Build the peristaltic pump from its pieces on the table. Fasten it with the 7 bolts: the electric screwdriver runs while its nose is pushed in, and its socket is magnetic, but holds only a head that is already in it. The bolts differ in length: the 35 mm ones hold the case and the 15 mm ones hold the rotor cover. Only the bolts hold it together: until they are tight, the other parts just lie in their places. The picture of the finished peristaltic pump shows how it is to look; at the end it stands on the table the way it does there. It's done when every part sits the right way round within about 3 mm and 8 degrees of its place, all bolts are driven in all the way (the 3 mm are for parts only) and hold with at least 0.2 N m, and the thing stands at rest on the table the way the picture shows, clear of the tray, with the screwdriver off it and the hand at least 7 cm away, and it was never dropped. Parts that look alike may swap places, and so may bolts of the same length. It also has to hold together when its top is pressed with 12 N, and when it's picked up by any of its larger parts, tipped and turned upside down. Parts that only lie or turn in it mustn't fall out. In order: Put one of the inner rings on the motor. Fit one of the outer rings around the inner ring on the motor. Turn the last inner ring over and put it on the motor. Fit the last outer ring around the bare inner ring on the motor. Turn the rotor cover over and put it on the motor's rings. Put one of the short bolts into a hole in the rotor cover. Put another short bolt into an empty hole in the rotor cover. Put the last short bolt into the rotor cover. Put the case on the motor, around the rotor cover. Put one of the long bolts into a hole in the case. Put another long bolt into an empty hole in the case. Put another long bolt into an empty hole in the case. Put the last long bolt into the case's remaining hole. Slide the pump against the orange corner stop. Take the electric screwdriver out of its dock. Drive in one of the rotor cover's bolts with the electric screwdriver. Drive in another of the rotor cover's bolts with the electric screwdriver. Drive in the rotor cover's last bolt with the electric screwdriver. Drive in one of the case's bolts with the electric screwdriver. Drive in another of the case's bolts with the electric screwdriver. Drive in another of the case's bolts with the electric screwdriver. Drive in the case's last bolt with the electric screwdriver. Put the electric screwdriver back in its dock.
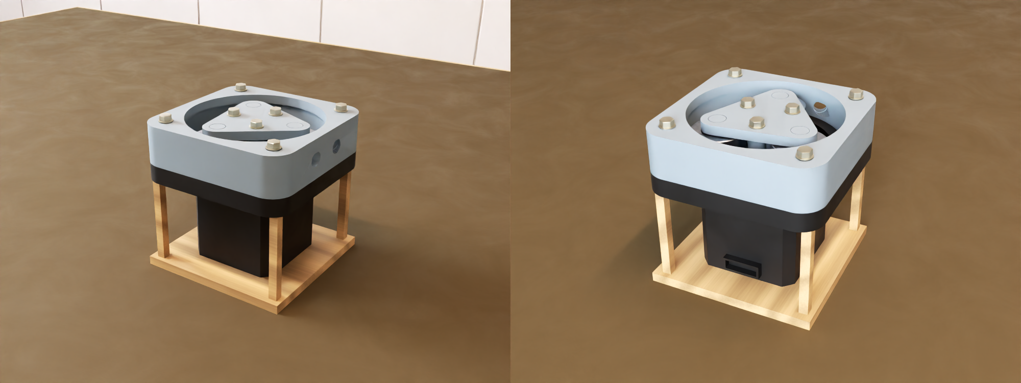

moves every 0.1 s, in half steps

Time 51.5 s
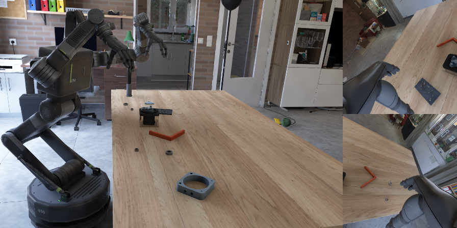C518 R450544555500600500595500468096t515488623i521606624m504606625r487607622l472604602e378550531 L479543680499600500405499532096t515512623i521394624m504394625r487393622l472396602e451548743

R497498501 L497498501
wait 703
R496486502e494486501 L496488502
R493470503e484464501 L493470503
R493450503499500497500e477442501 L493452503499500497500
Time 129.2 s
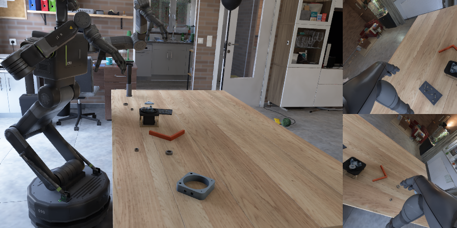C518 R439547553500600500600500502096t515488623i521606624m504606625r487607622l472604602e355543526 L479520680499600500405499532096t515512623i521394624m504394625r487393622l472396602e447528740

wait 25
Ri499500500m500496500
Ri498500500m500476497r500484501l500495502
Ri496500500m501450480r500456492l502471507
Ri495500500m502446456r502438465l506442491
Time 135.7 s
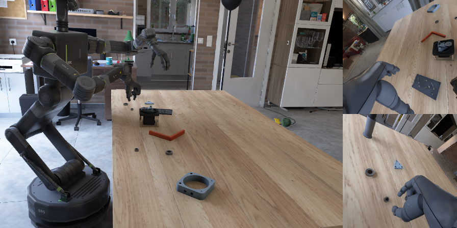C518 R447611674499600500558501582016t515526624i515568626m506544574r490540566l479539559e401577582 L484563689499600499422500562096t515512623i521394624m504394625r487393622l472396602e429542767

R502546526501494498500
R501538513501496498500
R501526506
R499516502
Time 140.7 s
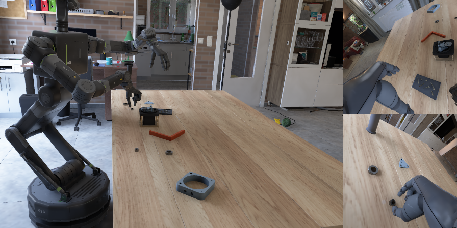C518 R447621677500600500556500583016t515526624i515568626m506544574r490540566l479539559e399582586 L484563689499600499422500562096t515512623i521394624m504394625r487393622l472396602e429542767

R493510500
R494508501
R496508499
R497508501500500500500
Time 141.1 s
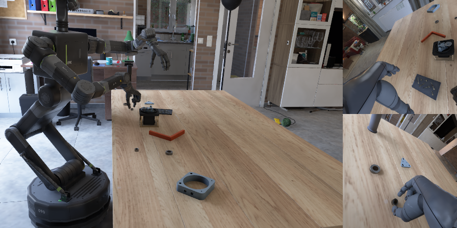C518 R446623677500600500556500583016t515526624i515568626m506544574r490540566l479539559e398583586 L484563689499600499422500562096t515512623i521394624m504394625r487393622l472396602e429542767

R497510501
R497508501
R497506498
R498504499
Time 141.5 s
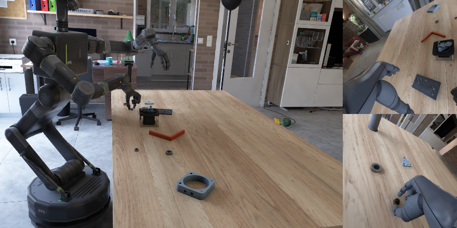C518 R446625677500600500556500583016t515526624i515568626m506544574r490540566l479539559e397584587 L484563689499600499422500562096t515512623i521394624m504394625r487393622l472396602e429542767

R498502499
R498502499
hold
R498502499
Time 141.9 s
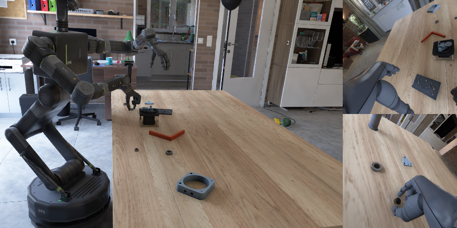C518 R446626677500600500556500583016t515526624i515568626m506544574r490540566l479539559e397584587 L484563689499600499422500562096t515512623i521394624m504394625r487393622l472396602e429542767

R498502499
R498498499
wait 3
Ri499500499
hold
hold
Ri500501500
Rt499505500i500497501
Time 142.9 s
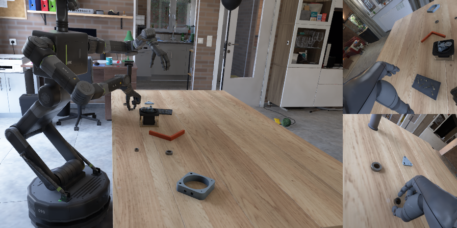C518 R446626677500600500556500583015t515526624i515568625m506544574r490540566l479539559e397584587 L484563689499600499422500562096t515512623i521394624m504394625r487393622l472396602e429542767

Rt500505500i501492501
Rt500505500i501491500
R497498498t500505500
Ri500498500
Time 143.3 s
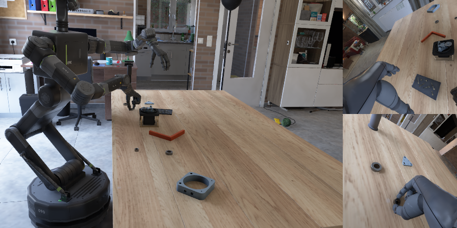C518 R446626677500600500556500583007t515530625i516561626m506544574r490540566l479539559e397584587 L484563689499600499422500562096t515512623i521394624m504394625r487393622l472396602e429542767

Rt500504499i500495499m500500499
Rt501505498i501493498m500500497r500500498l500500498
Rr500500497
Rt500507498i501492498m500500497l501500497
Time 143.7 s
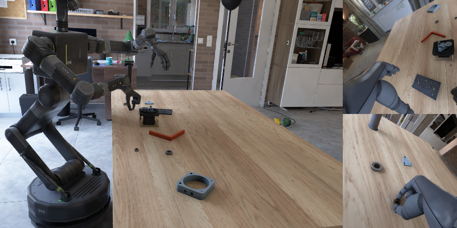C518 R446626677500600500556500583006t515531624i516560626m506544572r490540564l479539558e397584587 L484563689499600499422500562096t515512623i521394624m504394625r487393622l472396602e429542767

Rm500500497r500500497
Rm500500497r500500497l500501498
Rm500500497l500501498
Rt501507499m500500497r499501498
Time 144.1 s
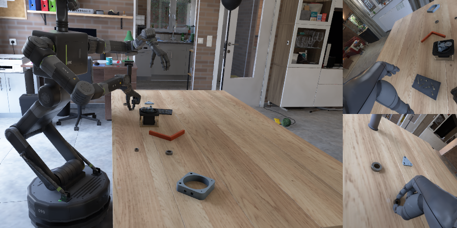C518 R446626677500600500556500583006t515531624i516559626m506544569r491540561l479540555e397584587 L484563689499600499422500562096t515512623i521394624m504394625r487393622l472396602e429542767

Rl500501499
Rl500501499
Rr500501499
hold
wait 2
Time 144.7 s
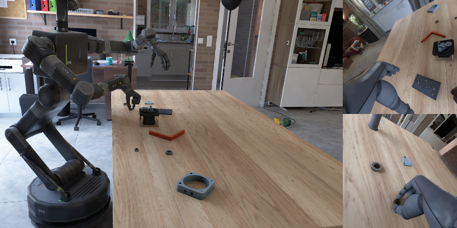C518 R446626677500600500556500583006t515531625i516559626m507544567r490541559l478541554e397584587 L484563689499600499422500562096t515512623i521394624m504394625r487393622l472396602e429542767

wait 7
Ri501494498
hold
hold
hold
Rt502508498
hold
R497496501
R497492501
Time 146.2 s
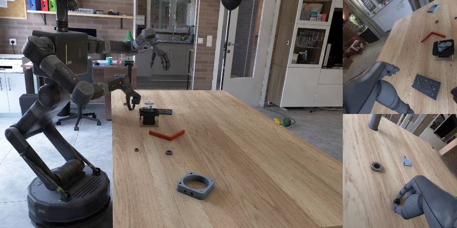C518 R446626677500600500556500583006t516531625i516560626m506544567r490541559l478541554e397584587 L484563689499600499422500562096t515512623i521394624m504394625r487393622l472396602e429542767

R497484501t500507498
R498474499
R503464492500504500500
R510454482500508500500
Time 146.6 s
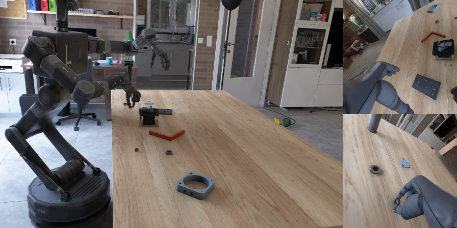C518 R446622677500600500557500583006t516531625i516560626m506544567r490541559l478541554e398583586 L484563689499600499422500562096t515512623i521394624m504394625r487393622l472396602e429542767

R515444471500512500500
R521436463500516500500
R527432453500520500500
R532432447500524500500
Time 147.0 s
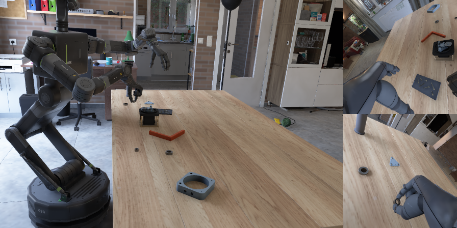C518 R451610669500600500565500576006t516531625i516560626m507544567r490541559l478541554e400578582 L484563689499600499422500562096t515512623i521394624m504394625r487393622l472396602e429542767

R538434439500528500500
R543440435500532500500
R543448430500532500500
R545454429500532500500
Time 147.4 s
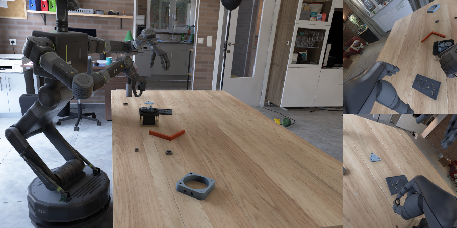C518 R459597656500600501580500560006t516531625i516560626m507544567r490541559l478541554e401572576 L484563689499600499422500562096t515512623i521394624m504394625r487393622l472396602e429542767

R548462424499534502500
R550470425498536499500
R551478423498536499500e500478476
R550486420500536500500
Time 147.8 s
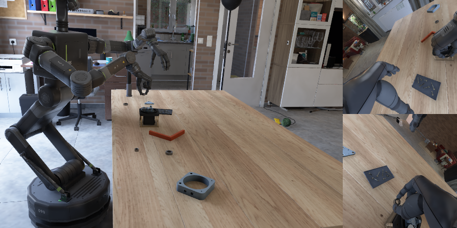C518 R470591640500600500592500538006t516531625i516560626m507544567r490541559l478541554e401568571 L484563689499600499422500562096t515512623i521394624m504394625r487393622l472396602e429543767

R544498426500532500500
R537510436498528499500t500507498
R529520452498522499500
R521526463500516500500
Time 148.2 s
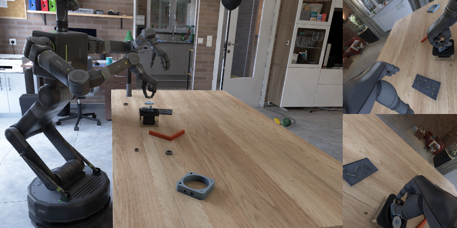C518 R478593626500600500598500518006t515531624i516560626m507544567r490541559l478541554e400567568 L484563689499600499422500562096t515512623i521394624m504394625r487393622l472396602e429543768

R510530478500510500500
R504526488
R501518496
R498512499
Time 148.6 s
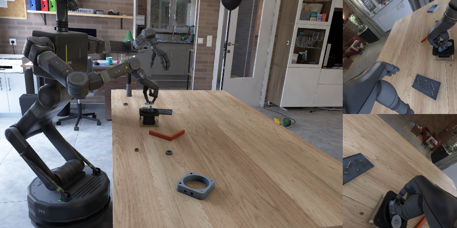C518 R480599623499600500599501514006t515531624i516560626m507544567r490541559l478541554e398569568 L484563689499600499422500562096t515512623i521394624m504394625r487393622l472396602e429543768

hold
hold
hold
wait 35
R498500496
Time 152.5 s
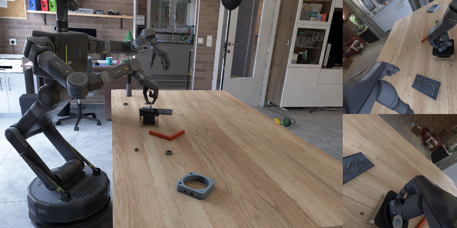C518 R480600624499600500599501514006t515531624i516560626m507544567r490541559l478541554e398570568 L484563689499600499422500562096t515512623i521394624m504394625r487393622l472396602e429543768

R498500496499500497500
R499502497
R499504497501500496500
R499506497
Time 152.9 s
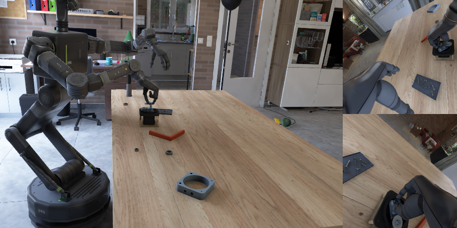C518 R480600623501600500599499514006t515531624i516560626m507544567r490541559l478541554e397571568 L484563689499600499422500562096t515512623i521394624m504394625r487393622l472396602e429543768

R499504497
R498502499
R498502499
R498504499
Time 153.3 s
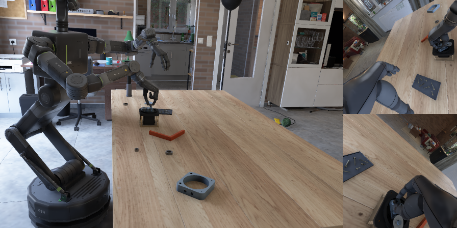C518 R480602623502600500599498514006t515531624i516560626m507544567r490541559l478541554e397571567 L484563689499600499422500562096t515512623i521394624m504394625r487393622l472396602e429543768

R498506499
R497508501
R496508499
R496508499
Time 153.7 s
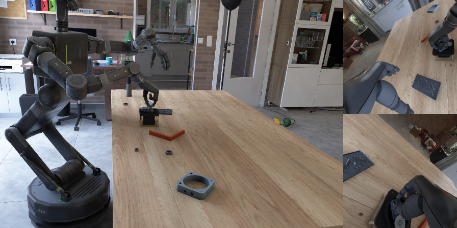C518 R480603623502600500599498514006t515531624i516560626m507544567r490541559l478541554e397572568 L484563689499600499422500562096t515512623i521394624m504394625r487393622l472396602e429543768

R497506498
R498506499
Ri501493498
R498502499
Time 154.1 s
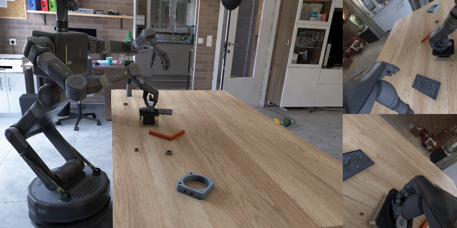C518 R480605623502600500599498514006t515531624i516560626m507544567r490541559l478541554e396573568 L484563689499600499422500562096t515512623i521394624m504394625r487393622l472396602e429543768

R498502499
R497502498
hold
R498502496
hold
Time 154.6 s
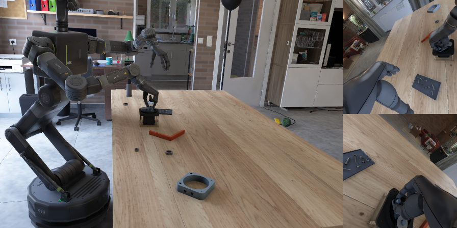C518 R480606623502600500599498514006t515531624i516560626m507544567r490541559l478541554e396573568 L484563689499600499422500562096t515512623i521394624m504394625r487393622l472396602e429543768

R498498499
hold
hold
hold
hold
hold
hold
hold
hold
hold
hold
hold
hold
hold
hold
hold
hold
hold
hold
hold
hold
Rt500507498
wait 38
Rt499507498
hold
hold
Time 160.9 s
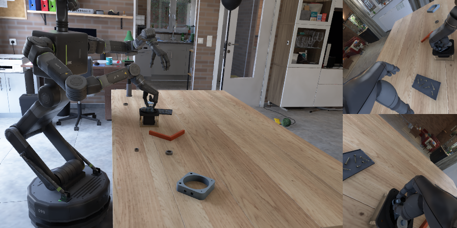C518 R480606623502600500599498514006t515531624i516560626m507544567r490541559l478541554e396573568 L484563689499600499422500562096t515512623i521394624m504394625r487393622l472396602e429543767

Rt500507499
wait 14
Rt501507498
hold
hold
hold
hold
hold
hold
hold
hold
hold
hold
hold
hold
hold
Rt500505499i501495499
Rt500501500i500499500
Rt500499500i500501500
Rt500499500i500501500
Rt500498500i500502500
Rt500497500i499503500
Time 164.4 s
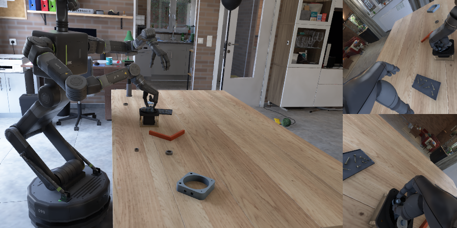C518 R480606623502600500599498514009t515530625i516562626m506544567r490541559l478541554e396573568 L484563689499600499422500562096t515512623i521394624m504394625r487393622l472396602e429543767

Rt500494500i499506500m500500502r500500501l500499501
Rm500499503r500500503
Rt500495500m500499505r500500504l500500503
Rt500497500i500500499m500500505
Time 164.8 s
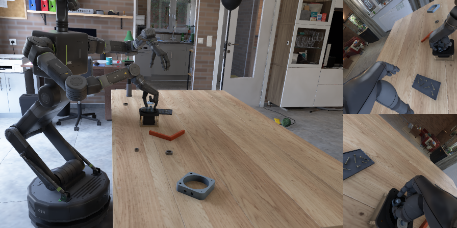C518 R480606623502600500599498514016t515524624i515567626m507543571r490541562l478540556e396573568 L484563689499600499422500562096t515512623i521394624m504394625r487393622l472396602e429543768

Rm500500503r500500502l500500503
Rt500502500m500500502r500500502
Rt500503500r500500502
R497494498m500500501l500500501
R497492498t500502500r500499501
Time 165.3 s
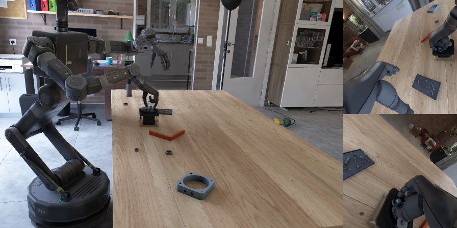C518 R480606623502600500599498514014t515526624i515567625m507543574r490541565l478540558e396573568 L484563689499600499422500562096t515512623i521394624m504394625r487393622l472396602e429543768

R497486498r500499501l501499501
R497478498l501499501
R498466499
R498454499
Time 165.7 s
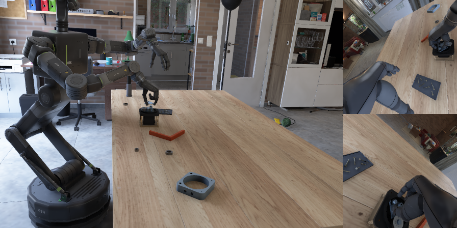C518 R480601623502600500599498514013t515527625i515567625m507543574r490540566l479539559e397572567 L484563689499600499422500562096t515512623i521394624m504394625r487393622l472396602e429543768

R497444501
R496438499
R498440499
R499450497
